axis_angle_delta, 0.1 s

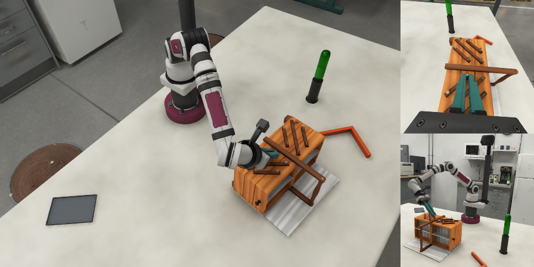R 442 -100 177, 12 72 -69, 99 -15 2, 6. Camera 645 -603 921, -44 45 -78, 77 64 -6

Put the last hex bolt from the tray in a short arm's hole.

position: 0.0 0.0 -0.2; rotation: -0.66 -0.76 0.00 1.4; gripper: 0.3
